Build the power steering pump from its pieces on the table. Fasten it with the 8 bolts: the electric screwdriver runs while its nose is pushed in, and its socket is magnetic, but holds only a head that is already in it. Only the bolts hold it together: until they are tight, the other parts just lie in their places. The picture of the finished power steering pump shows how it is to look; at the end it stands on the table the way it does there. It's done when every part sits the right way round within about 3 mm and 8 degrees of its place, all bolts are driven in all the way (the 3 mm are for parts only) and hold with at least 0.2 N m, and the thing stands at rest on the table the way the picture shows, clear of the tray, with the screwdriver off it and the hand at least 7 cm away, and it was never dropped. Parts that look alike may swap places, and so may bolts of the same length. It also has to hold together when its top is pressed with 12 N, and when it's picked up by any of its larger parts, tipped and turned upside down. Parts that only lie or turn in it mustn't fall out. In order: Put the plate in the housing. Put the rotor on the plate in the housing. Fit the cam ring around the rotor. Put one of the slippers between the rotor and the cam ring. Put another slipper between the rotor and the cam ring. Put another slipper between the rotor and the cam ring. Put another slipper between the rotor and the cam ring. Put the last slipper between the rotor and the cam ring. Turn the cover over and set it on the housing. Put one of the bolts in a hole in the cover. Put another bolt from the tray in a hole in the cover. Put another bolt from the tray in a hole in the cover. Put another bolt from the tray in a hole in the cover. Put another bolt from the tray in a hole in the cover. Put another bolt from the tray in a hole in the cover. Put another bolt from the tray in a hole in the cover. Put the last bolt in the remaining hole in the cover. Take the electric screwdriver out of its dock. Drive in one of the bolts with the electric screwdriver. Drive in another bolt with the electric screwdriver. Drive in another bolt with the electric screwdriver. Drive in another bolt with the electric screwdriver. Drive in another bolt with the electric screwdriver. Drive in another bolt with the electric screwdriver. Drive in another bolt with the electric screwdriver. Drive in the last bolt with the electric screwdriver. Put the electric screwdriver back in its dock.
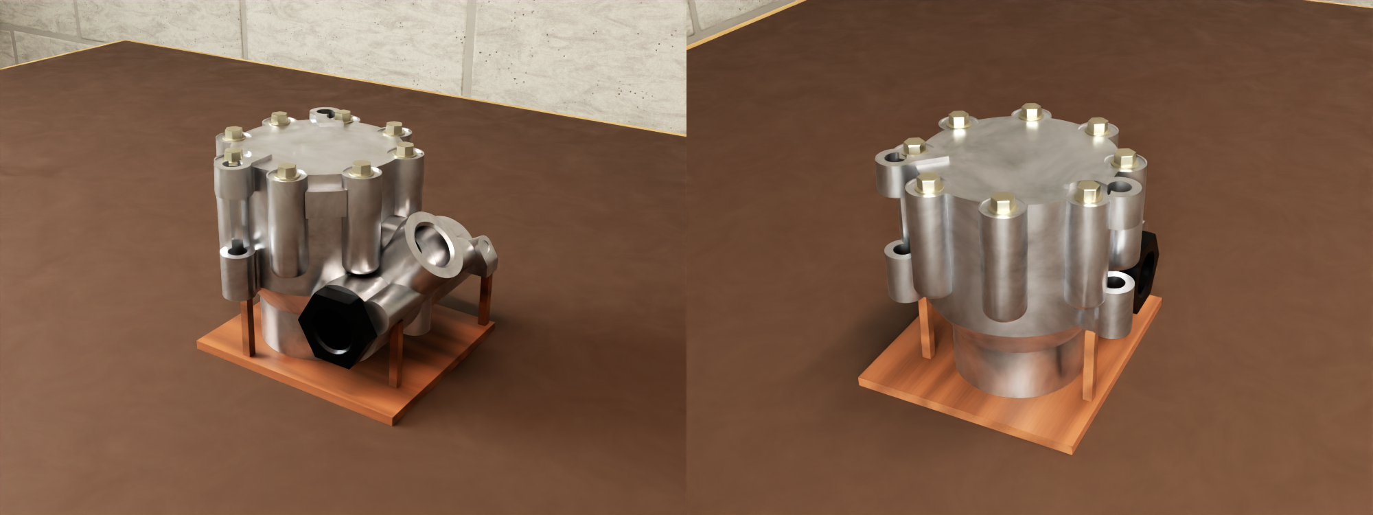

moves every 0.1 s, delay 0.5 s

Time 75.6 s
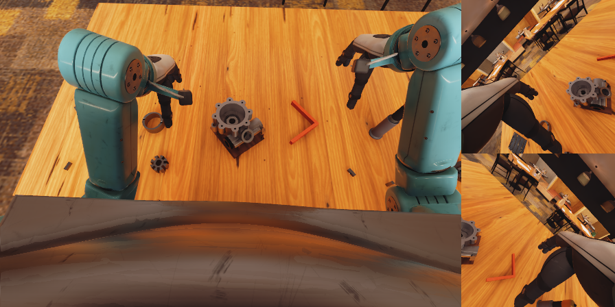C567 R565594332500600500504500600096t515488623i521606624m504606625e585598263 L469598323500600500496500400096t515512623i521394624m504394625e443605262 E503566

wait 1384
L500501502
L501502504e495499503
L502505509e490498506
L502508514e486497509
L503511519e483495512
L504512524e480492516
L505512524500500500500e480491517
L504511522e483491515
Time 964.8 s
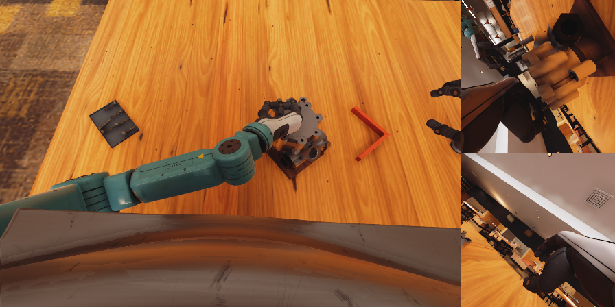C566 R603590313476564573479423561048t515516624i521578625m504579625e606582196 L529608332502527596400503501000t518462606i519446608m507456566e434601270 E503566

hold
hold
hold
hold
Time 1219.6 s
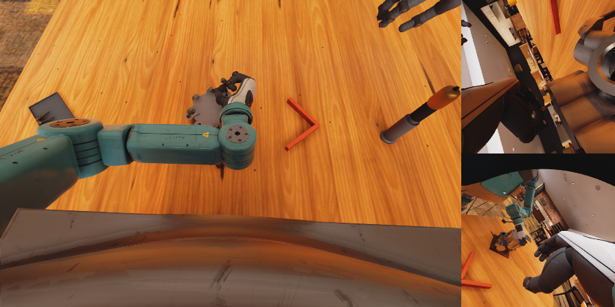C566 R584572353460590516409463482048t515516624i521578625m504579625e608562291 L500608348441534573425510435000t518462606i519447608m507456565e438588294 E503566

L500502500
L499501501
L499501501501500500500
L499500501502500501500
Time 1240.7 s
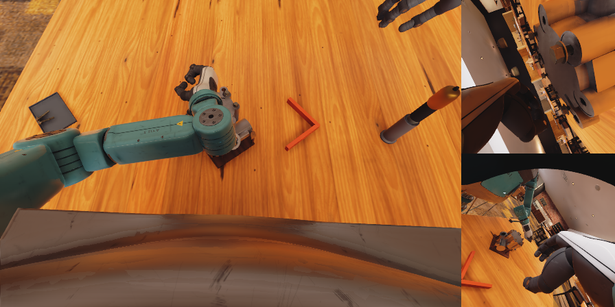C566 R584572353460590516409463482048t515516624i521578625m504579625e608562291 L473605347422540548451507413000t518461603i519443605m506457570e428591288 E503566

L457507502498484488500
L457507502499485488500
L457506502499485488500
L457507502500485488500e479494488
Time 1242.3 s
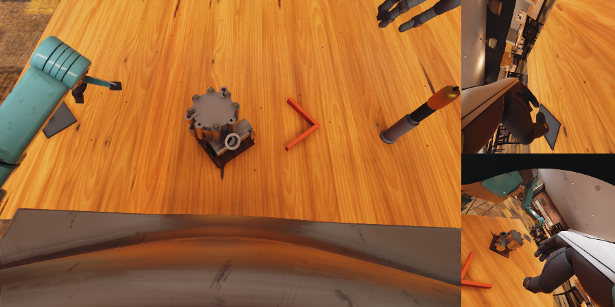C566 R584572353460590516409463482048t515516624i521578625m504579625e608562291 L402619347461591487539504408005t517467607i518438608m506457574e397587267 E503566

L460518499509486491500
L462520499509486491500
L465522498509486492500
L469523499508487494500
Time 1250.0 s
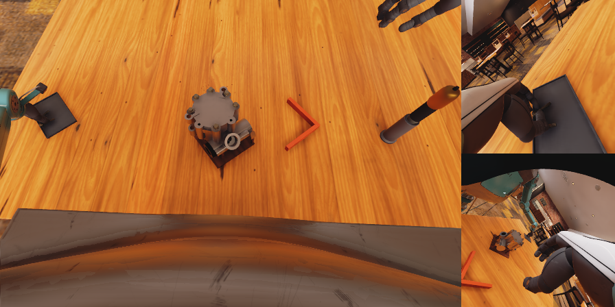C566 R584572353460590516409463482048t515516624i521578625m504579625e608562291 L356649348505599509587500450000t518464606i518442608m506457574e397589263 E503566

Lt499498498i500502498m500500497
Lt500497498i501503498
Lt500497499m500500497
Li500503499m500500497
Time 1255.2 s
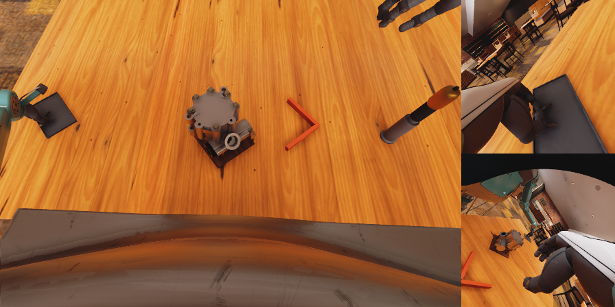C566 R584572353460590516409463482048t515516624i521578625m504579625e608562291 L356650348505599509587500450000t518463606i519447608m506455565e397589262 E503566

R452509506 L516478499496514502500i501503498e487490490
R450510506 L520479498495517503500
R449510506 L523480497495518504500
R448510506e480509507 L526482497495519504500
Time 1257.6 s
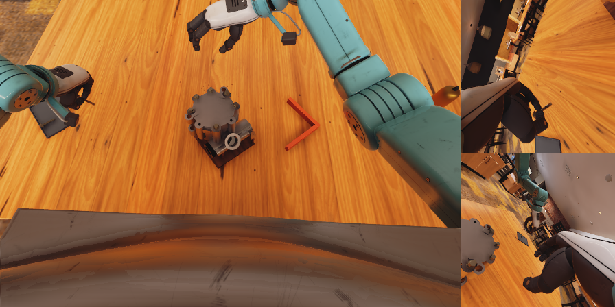C566 R493595363461591516409463482048t515516624i521578625m504579625e563572301 L412615340465593510471500404000t518463606i519447608m506455565e381575252 E503566

L531494495503519504500
L531495494504518505500
L531495494505518504500
L530495495505519504500
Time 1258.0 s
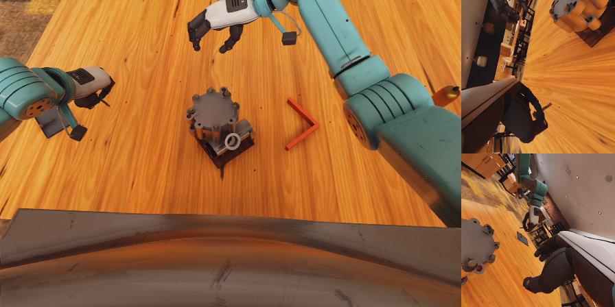C566 R493595363461591516409463482048t515516624i521578625m504579625e563572300 L425612338462589524446499416000t518463606i519447608m506455565e381574254 E503566

L529496495505519503500
L529497495505519503500
L530496495506519503500
L529496495506519503500
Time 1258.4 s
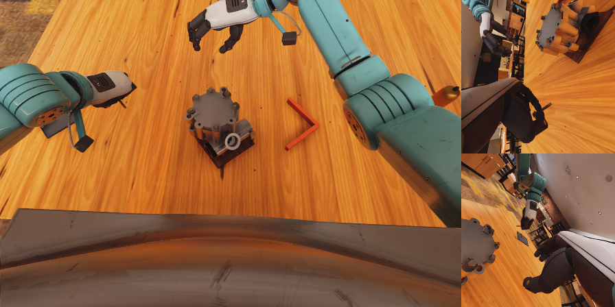C566 R493595363461591516409463482048t515516624i521578625m504579625e563572300 L438609337464585539426499433000t518463606i519447608m506455565e383575256 E503566

L529496495506518502500
L529496494506518501500
L530496495506519501500
L529497495506519501500
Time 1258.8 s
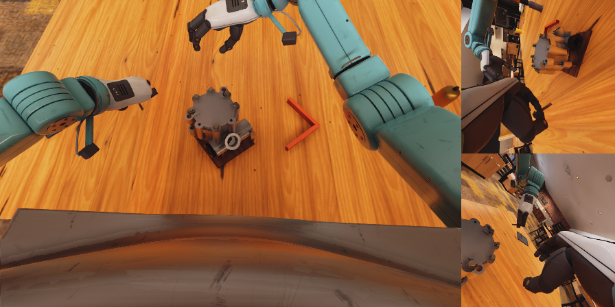C566 R493595363461591516409463482048t515516624i521578625m504579625e563572300 L451607335472579554410499456000t518463606i519447608m506455565e384576258 E503566

L528498496506519500500
L528498495506519500500
L529498495506519499500
L529499495506519499500
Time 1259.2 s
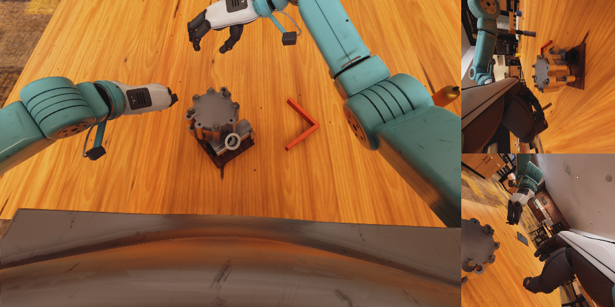C566 R493595363461591516409463482048t515516624i521578625m504579625e563572300 L464605333486573567402499481000t518463606i519447608m506455565e386578261 E503566

L528500496506518499500
L528500496506518498500
L529500497506519498500
L529501497506519497500
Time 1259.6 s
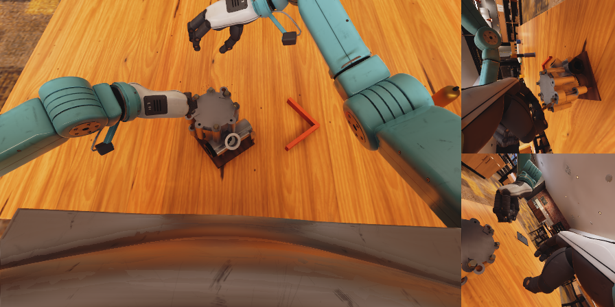C566 R493595363461591516409463482048t515516624i521578625m504579625e563572300 L477604332505567574400498508000t518463606i519447608m506455565e388578266 E503566

L528502497505519497500
L526504497505518497500
L523505497505515497500
L519507498504512498500
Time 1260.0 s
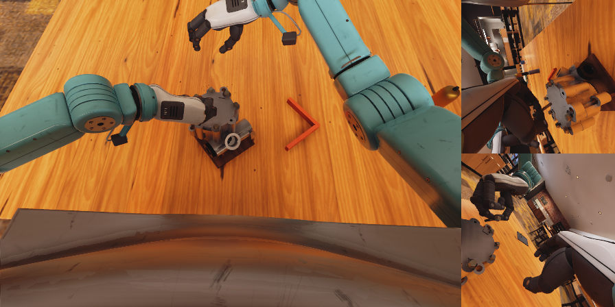C566 R493595363461591516409463482048t515516624i521578625m504579625e563572300 L490603330526559576406498534000t518463606i519447608m506455565e391578272 E503566

L514508499502509498500
L509509500501506499500
L504508500501503500500
L501505499
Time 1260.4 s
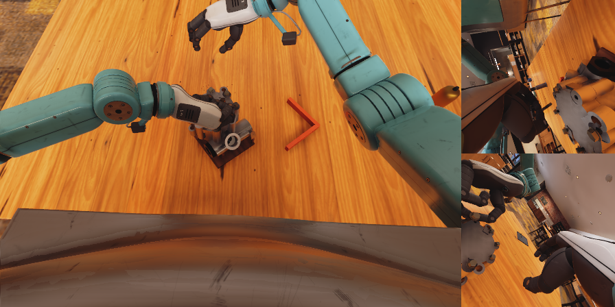C566 R493595363461591516409463482048t515516624i521578625m504579625e563572300 L502604329548552571418498557000t518463606i519447608m506455565e395576280 E503566

L500503499
hold
hold
hold
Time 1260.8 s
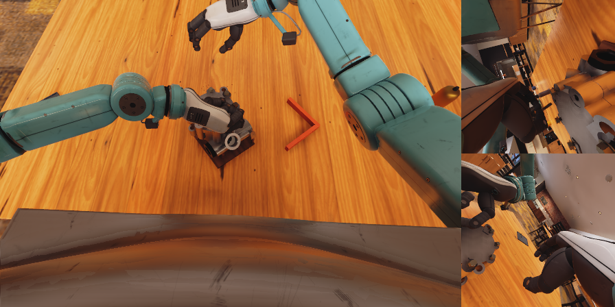C566 R493595363461591516409463482048t515516624i521578625m504579625e563572300 L508608328557549566425498566000t519463606i519447608m506455565e399576284 E503566

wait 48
L500500500500500499500
L499501499500500498500
L498502498501499497500
L498502498501499497500
L499502499501500497500
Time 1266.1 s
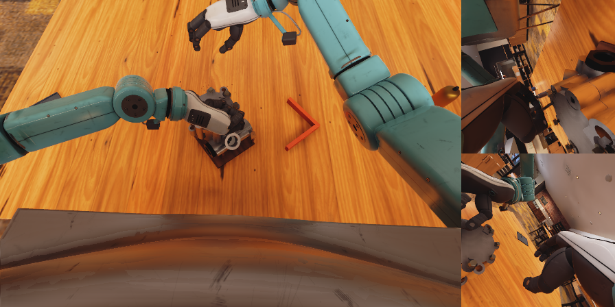C566 R493595363461591516409463482048t515516624i521578625m504579625e563572300 L508609328557549566425497566000t519463606i519447608m506455565e399577284 E503566

L500502500
L501502501
hold
L501501501501500499500
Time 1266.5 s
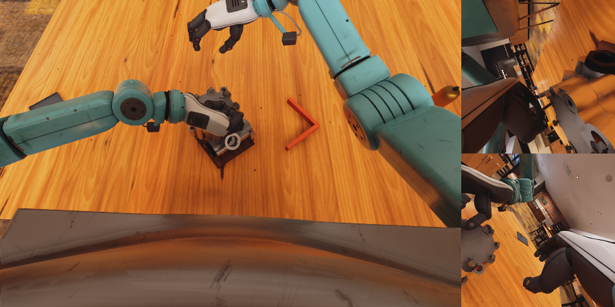C566 R493595363461591516409463482048t515516624i521578625m504579625e563572300 L508609327558546567425499566000t519463606i519447608m506455565e398577283 E503566

L500501500503500497500
L499501499505500495500
L497501497507500494500
L497501497509500493500
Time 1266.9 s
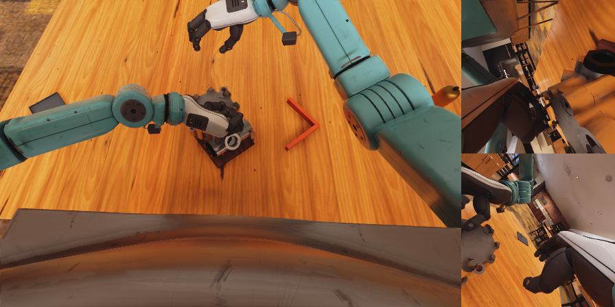C566 R493595363461591516409463482048t515516624i521578625m504579625e563572300 L508610327559545567425500566000t518463606i519447608m506455565e398578282 E503566

L498502497509500492500
L498502497508499492500
L498501498507500494500
L498501499506500496500
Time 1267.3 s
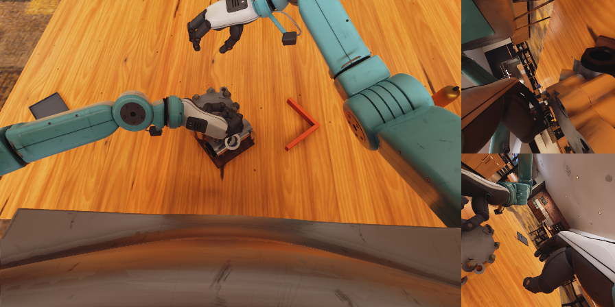C566 R493595363461591516409463482048t515516624i521578625m504579625e563572300 L508610327561538569425500566000t519463606i519447608m506455565e398579280 E503566

hold
hold
hold
hold
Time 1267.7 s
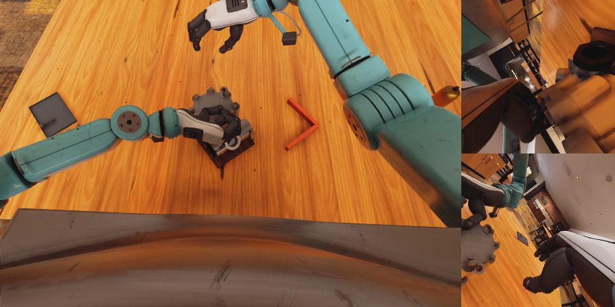C566 R493595363461591516409463482048t515516624i521578625m504579625e563572300 L507610326564523573425501566000t519463606i519447608m506455565e398586271 E503566

hold
hold
hold
hold
hold
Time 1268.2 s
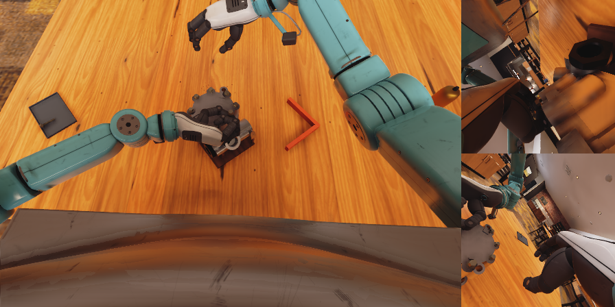C566 R493595363461591516409463482048t515516624i521578625m504579625e563572300 L506610326565519574425500566000t519463606i519447608m506455565e399589267 E503566

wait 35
Lt501496498i501505497
Lt501491496i501509495m500500501
Lt502486492i502513491m500501500
L500502500i501514490m500500499
L500504500t502486492i501516488m500499498
L500505499i502515489m500499498
L500505499
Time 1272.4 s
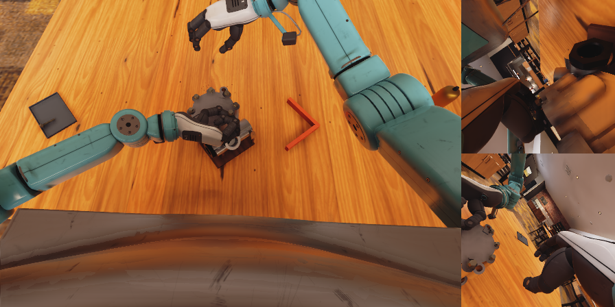C566 R493595363461591516409463482048t515516624i521578625m504579625e563572300 L506610326565519574425500566000t519463606i520447608m506455565e399589267 E503566

L500504500m500500499
L500503500t502489494i502511492
Lt501496498i501504498
Lt500501500i500499500m500500501
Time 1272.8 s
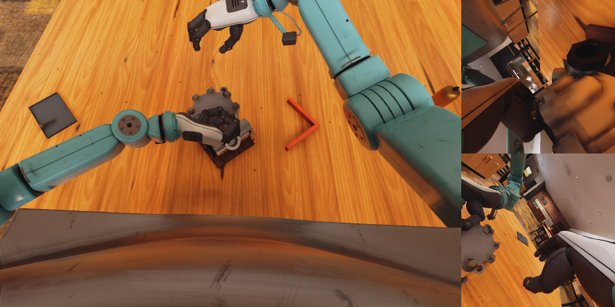C566 R493595363461591516409463482048t515516624i521578625m504579625e563572300 L506611326565519574425500566000t518461606i519448608m506455564e400590267 E503566

Lt500502500
L500500500t500502500i500498500
Lt500503500i499497500
Lt500506500i499493500m500500501
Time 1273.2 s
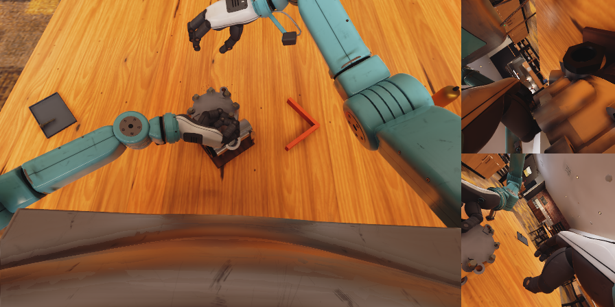C566 R493595363461591516409463482048t515516624i521578625m504579625e563572300 L506612326565519574425500566000t519461606i520448608m506455563e400591266 E503566

Lt499508500i498490499m500501505
Lm500502507
Lt499503500m500501507
Lt500499500i500499500m500500505
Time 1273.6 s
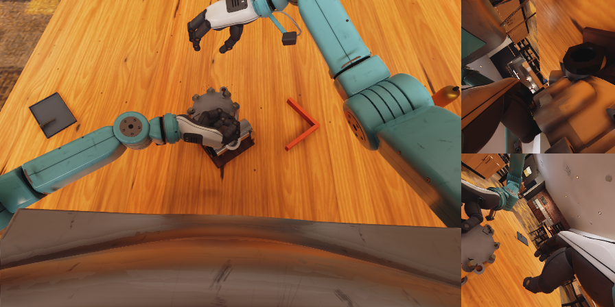C566 R493595363461591516409463482048t515516624i521578625m504579625e563572300 L506613326565519574425500566000t519463606i519446609m506455564e400591266 E503566

Lt500499500m500500503
Lm500500502
hold
hold
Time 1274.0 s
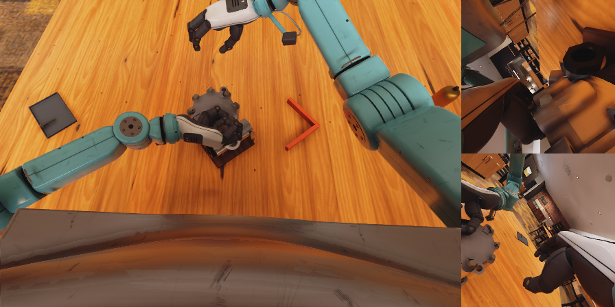C566 R493595363461591516409463482048t515516624i521578625m504579625e563572300 L506613326565519574425500566009t518471606i518436608m506457570e400591266 E503566

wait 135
L500499500
L500496500
L499493500500499500500
L496491500499497501500
L491489500498494502500e484481510
L486489501496491503500
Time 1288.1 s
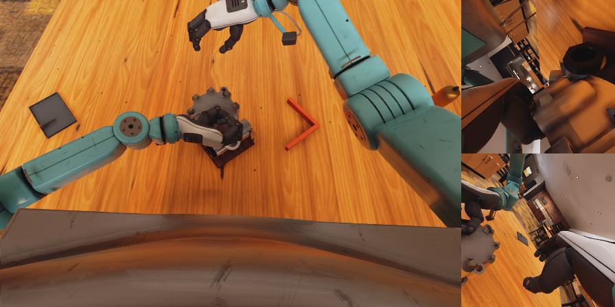C566 R493595363461591516409463482048t515516624i521578625m504579625e563572300 L506612326565519574425500566009t518470606i518436608m506457574e400591266 E503566

L485490500496491502500e481475508
L485492500496491501500
L486496499495491501500
L485498501495490502500t500498500i500502500
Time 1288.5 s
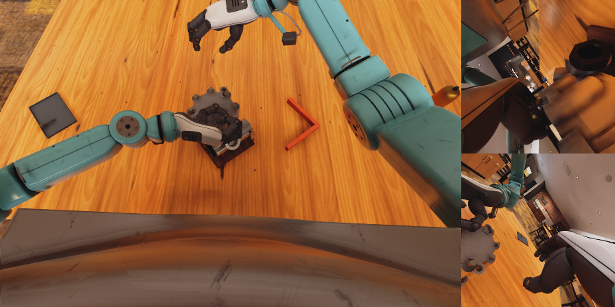C566 R493595363461591516409463482048t515516624i521578625m504579625e563572300 L505609326562520576423500564009t518470606i518436608m506457574e399589267 E503566

L480499502495487503500t500498499i500502499
L475500503493483504500t500495498i501505498m500500498
L472500503492482503500t500493497i501507497m500500497
L471501504492482503500m500500497
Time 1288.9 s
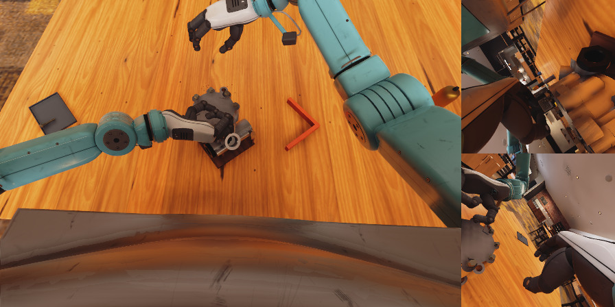C566 R493595363461591516409463482048t515516624i521578625m504579625e563572300 L499606326551526582415501553009t518470606i518436608m506457574e391580269 E503566

L471502504492482502500t500502502i500498502m500500502
L472502504492481501500m500500502
L473502503492482501500i499496502m500500502
L473503503492482501500m500500501
